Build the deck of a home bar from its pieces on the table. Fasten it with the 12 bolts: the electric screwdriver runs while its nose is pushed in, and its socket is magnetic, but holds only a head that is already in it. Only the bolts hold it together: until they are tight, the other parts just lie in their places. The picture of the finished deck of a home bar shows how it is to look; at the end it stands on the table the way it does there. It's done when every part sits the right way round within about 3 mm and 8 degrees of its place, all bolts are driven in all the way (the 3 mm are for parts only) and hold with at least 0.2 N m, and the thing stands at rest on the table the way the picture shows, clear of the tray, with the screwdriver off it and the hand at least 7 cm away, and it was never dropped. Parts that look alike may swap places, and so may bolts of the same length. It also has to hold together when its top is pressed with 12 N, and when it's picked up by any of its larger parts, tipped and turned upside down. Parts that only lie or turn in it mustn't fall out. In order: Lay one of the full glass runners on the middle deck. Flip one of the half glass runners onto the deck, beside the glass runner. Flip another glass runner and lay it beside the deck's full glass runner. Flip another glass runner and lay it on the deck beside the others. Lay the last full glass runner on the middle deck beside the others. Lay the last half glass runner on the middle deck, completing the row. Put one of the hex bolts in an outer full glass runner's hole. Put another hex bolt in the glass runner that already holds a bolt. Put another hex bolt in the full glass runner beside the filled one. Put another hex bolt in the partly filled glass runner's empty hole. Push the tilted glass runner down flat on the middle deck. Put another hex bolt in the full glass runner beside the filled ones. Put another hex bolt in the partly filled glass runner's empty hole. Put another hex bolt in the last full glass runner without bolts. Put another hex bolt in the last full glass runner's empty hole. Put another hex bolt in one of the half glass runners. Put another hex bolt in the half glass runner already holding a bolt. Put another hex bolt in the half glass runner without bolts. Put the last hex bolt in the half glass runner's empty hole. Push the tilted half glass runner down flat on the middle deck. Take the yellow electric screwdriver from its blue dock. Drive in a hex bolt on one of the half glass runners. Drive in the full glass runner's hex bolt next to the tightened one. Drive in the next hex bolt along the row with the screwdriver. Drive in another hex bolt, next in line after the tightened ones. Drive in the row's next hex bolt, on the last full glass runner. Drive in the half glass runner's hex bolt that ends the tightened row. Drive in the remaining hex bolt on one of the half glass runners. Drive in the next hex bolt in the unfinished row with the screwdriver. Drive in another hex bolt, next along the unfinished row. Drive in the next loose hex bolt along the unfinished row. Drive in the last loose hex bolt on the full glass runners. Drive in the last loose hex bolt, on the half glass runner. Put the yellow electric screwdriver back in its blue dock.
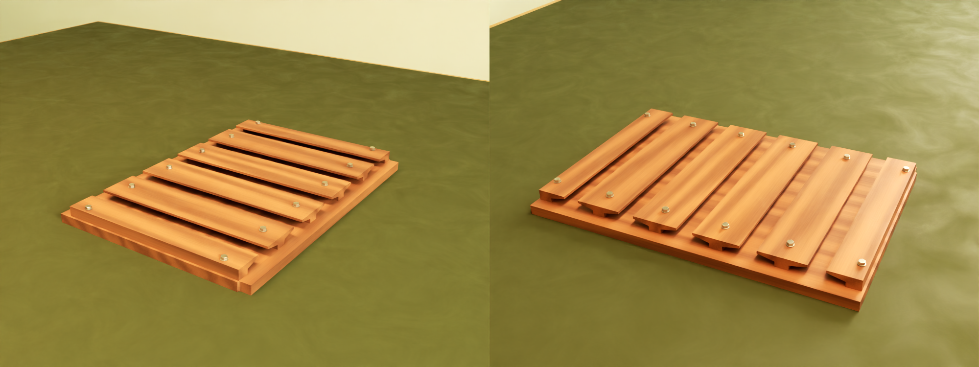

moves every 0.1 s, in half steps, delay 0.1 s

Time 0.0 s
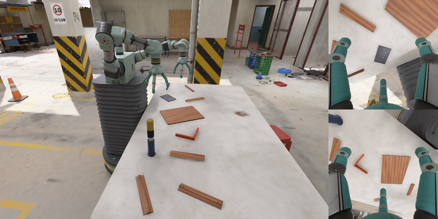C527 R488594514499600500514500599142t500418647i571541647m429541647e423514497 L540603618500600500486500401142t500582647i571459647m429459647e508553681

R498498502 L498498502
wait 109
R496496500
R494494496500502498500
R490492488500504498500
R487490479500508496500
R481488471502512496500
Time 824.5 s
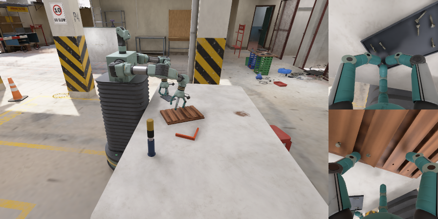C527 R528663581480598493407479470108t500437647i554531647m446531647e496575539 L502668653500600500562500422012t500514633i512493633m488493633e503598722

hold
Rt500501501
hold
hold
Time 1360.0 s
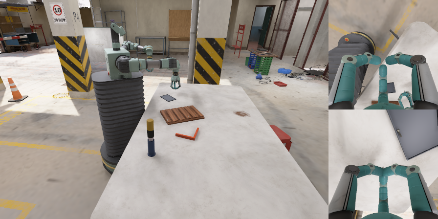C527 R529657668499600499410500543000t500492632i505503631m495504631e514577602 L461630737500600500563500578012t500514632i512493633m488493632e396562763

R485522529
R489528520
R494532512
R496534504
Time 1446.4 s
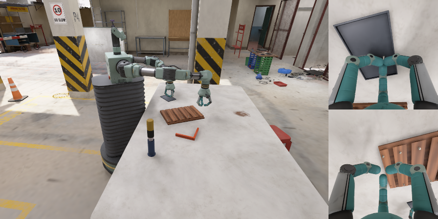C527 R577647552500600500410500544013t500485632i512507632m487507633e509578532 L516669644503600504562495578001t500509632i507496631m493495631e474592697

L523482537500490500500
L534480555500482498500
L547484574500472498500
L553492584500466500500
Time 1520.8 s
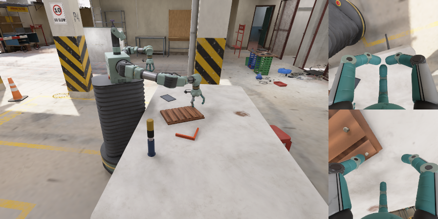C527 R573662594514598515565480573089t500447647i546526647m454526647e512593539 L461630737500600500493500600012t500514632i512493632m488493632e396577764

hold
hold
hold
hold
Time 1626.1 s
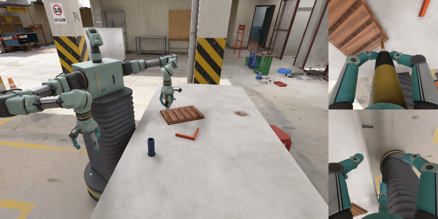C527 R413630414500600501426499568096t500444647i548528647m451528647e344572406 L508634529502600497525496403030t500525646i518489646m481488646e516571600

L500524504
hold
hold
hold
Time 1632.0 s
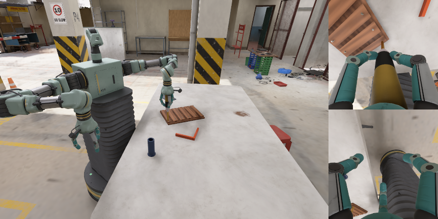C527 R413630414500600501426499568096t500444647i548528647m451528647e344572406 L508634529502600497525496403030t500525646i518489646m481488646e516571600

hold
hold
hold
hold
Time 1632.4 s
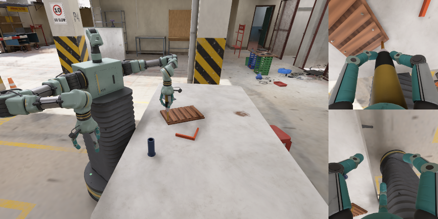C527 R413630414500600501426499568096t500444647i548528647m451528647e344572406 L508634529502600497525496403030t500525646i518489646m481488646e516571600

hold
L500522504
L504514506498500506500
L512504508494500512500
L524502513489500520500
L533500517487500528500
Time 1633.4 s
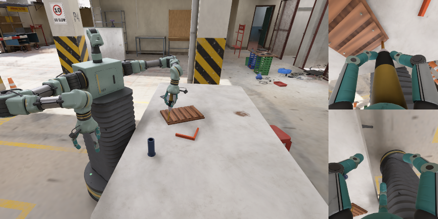C527 R413630414500600501426499568096t500444647i548528647m451528647e344572406 L514634532483598489526493404030t500525646i518489646m481488646e515574607

L543512522483500533500
L537510519485500529500
L529506515487500522500
L520498511491500514500
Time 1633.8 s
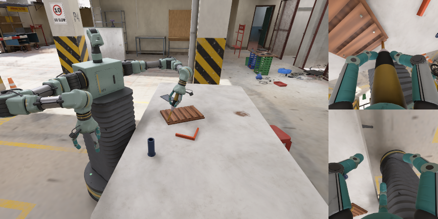C527 R414630414500600501426499568096t500444647i548528647m451528647e344572406 L521636534465592481527490404030t500525646i518489646m480488646e514578611

L510490506
L502482502500500498500
L494474500502498490500
L490466498505498484500
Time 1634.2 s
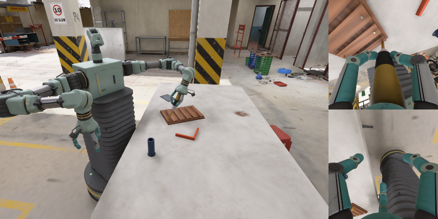C527 R414630414500600501426499568096t500444647i548528647m451528647e343572406 L523635535462590478528489405030t500525646i518489646m481488646e513578611

L486462495509500476500
L484460495511500470500
L484464495515500465500
L484470495518500461500
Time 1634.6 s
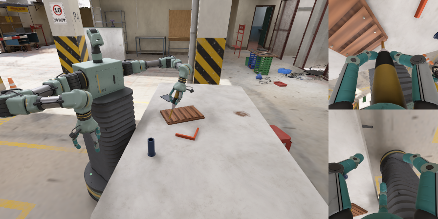C527 R414630414500600501426499568096t500444647i548528647m451528647e343572406 L521631535473595482527490404030t500525646i518489646m481488646e513575612

L484476495518500459500
L486482497516500461500
L488486498513500466500
L492490500509500474500
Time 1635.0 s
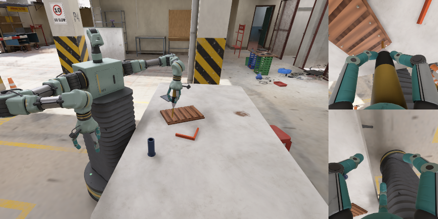C527 R414630414500600501426499568096t500444647i548528647m451528647e343572406 L520628534495600492525493403030t500525646i518489646m481488646e514570609

L494492500507500484500
hold
hold
hold
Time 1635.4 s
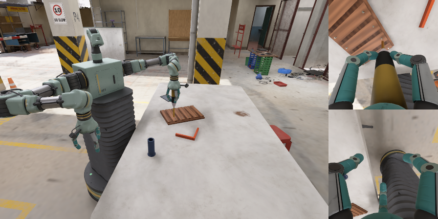C527 R414630414500600501426499568096t500444647i548528647m451528647e343572406 L519627534502600495525494403030t500525646i518489646m481488646e514569608

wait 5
L506500498
L514506497504500500500
L516510495
L512512494504500498500
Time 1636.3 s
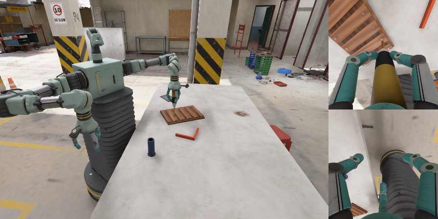C527 R413630414500600501426499568096t500444647i548528647m451528647e343572406 L520628534502600496525495403030t500525646i518489646m481488646e514569607

L504508496
L500506498502500498500
hold
hold
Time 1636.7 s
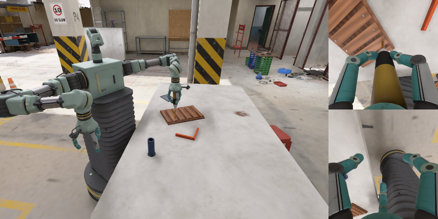C527 R414630414500600501426499568096t500444647i548528647m451528647e343572406 L522630533503600497525497403030t500525646i518489646m481488646e515569605

hold
L498496502
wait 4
L498498502
L498500502
L498502502
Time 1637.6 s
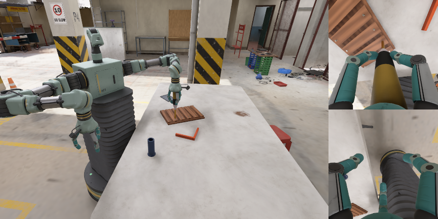C527 R414630414500600501426499568096t500444647i548528647m451528647e343572406 L522631533503600498525497403030t500525646i518489646m481488646e515570605

hold
L500502504
hold
L500500506
L500500506
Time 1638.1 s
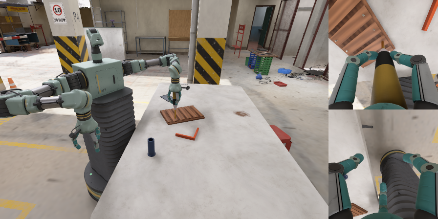C527 R413630414500600501426499568096t500444647i548528647m451528647e343572406 L522631533503600498525497403030t500525646i518489646m481488646e515570605

L500500506
L500500506
L500500506
hold
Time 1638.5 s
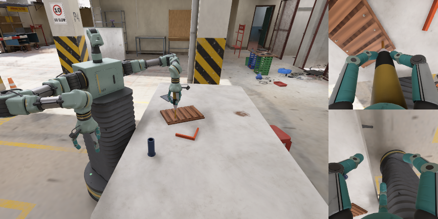C527 R413630414500600501426499568096t500444647i548528647m451528647e344572406 L522631534503600498525497403030t500525646i518490646m481488646e515570606

hold
L500502502500500500500
L498504502
L498506502498500500500
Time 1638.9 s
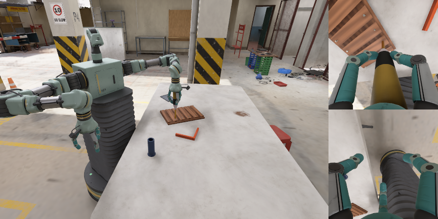C527 R413630414500600501426499568096t500444647i548528647m451528647e344572406 L522631534503600497525496403030t500525646i518490646m481488646e514570606

L498506502
L500506502498500502500
L500506502
L500506502
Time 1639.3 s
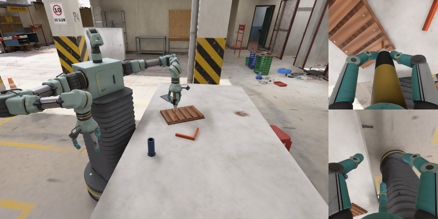C527 R413630414500600501426499568096t500444647i548528647m451528647e344572406 L522632534503600496525496403030t500525646i518490646m481488646e514571607

L498506500
hold
L498506502
L500508502500500500500
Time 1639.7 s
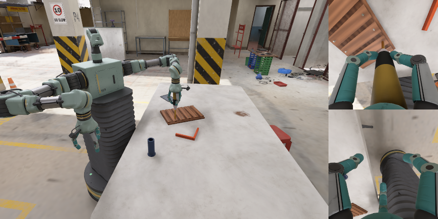C527 R413630414500600501426499568096t500444647i548528647m451528647e344572406 L522632534502600496525495403030t500525646i518489646m481488646e514571607

hold
L500508500
L498508500
L498510500
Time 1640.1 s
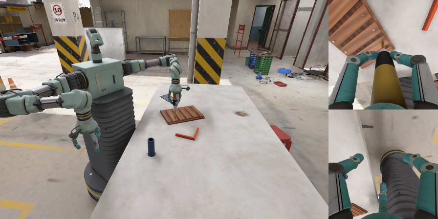C527 R413630414500600501426499568096t500444647i548528647m451528647e344572406 L522633534502600496525495403030t500525646i518489646m481488646e514571607

hold
L500512502m537523469
hold
hold
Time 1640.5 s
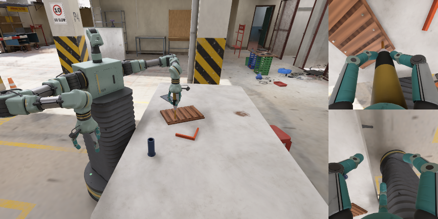C527 R413630414500600501426499568096t500444647i548528647m451528647e344572406 L522633534502600496525495403030t500525646i518489646m481488646e515571607

hold
hold
hold
hold
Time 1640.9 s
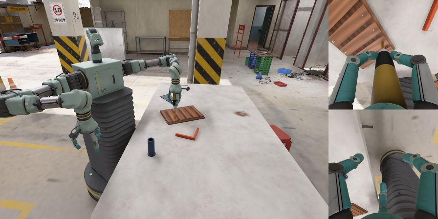C527 R413630414500600501426499568096t500444647i548528647m451528647e344572406 L522633534502600496525495403030t500525646i518489646m481488646e515571607

hold
hold
hold
hold
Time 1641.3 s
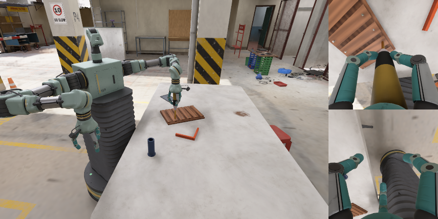C527 R413630414500600501426499568096t500444647i548528647m451528647e344572406 L522633534502600496525495403030t500525646i518489646m481488646e515571607

hold
hold
L500514502
L500516502
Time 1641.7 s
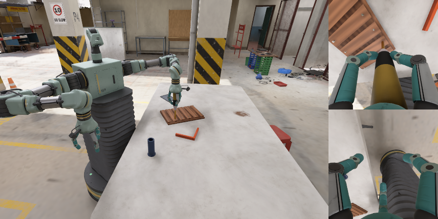C527 R413630414500600501426499568096t500444647i548528647m451528647e344572406 L522633534502600496525495403030t500525646i518489646m481488646e515572607

L500520502
L500522502
L500524502
hold
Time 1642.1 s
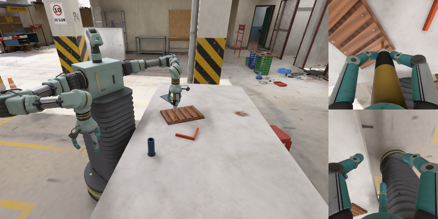C527 R413630414500600501426499568096t500444647i548528647m451528647e344572406 L522633534502600496525495403030t500525646i518489646m481488646e515572607

hold
hold
hold
hold
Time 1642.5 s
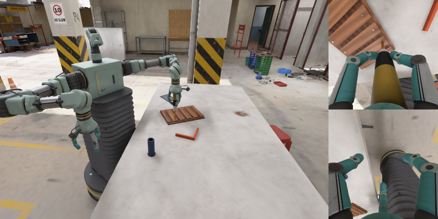C527 R413630414500600501426499568096t500444647i548528647m451528647e344572406 L522633534502600496525495403030t500525645i518489646m481488646e515572606

hold
hold
hold
L500522504
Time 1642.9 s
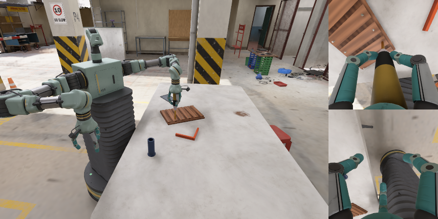C527 R413630414500600501426499568096t500444647i548528647m451528647e344572406 L522634534502600496525496403030t500525645i518489646m481488646e515572606

hold
L500524504
hold
hold
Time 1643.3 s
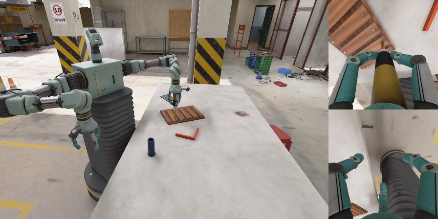C527 R413630414500600501426499568096t500444647i548528647m451528647e344572406 L522634534502600496525496403030t500525645i518489646m481488646e515572606

hold
hold
hold
hold
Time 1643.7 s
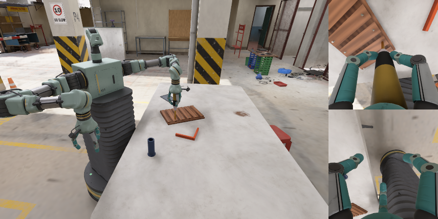C527 R413630414500600501426499568096t500444647i548528647m451528647e344572406 L522634534502600496525496403030t500525645i518489646m481488646e515572606

hold
hold
hold
hold
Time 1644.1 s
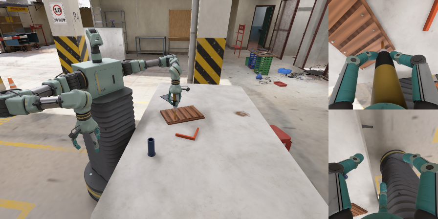C527 R413630414500600501426499568096t500444647i548528647m451528647e344572406 L522634534502600496525496403030t500525645i518489646m481488646e515572606

L502522504
hold
hold
L500522504
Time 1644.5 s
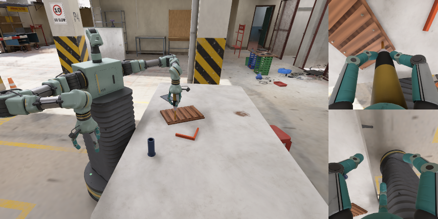C527 R413630414500600501426499568096t500444647i548528647m451528647e344572406 L522634534502600496525496403030t500525645i518489646m480488646e515572606

hold
hold
hold
Lm538522469
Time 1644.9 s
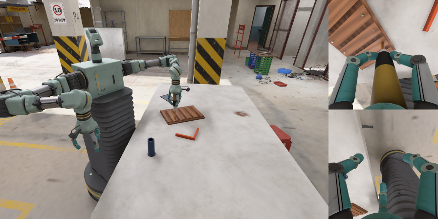C527 R413630414500600501426499568096t500444647i548528647m451528647e344572406 L522634534502600496525495403030t500525645i517488646m480489646e515572606

hold
hold
hold
hold
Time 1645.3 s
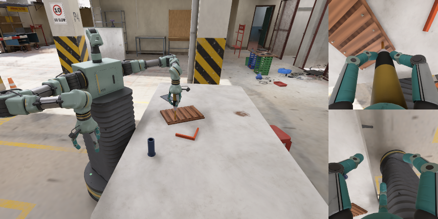C527 R413630414500600501426499568096t500444647i548528647m451528647e344572406 L522634534502600496525495403030t500525645i518489646m480488646e515572606

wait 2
L500520504
L506514506498500506500
L512506510494500510500
L523504515489500520500
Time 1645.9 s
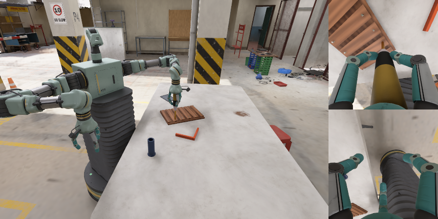C527 R413630414500600501426499568096t500444647i548528647m451528647e344572406 L522634534501600496525495403030t500525646i518489646m480488646e515572606

L533502519485500525500
L543504524483500533500
L549506526481500537500
L549508526480500539500
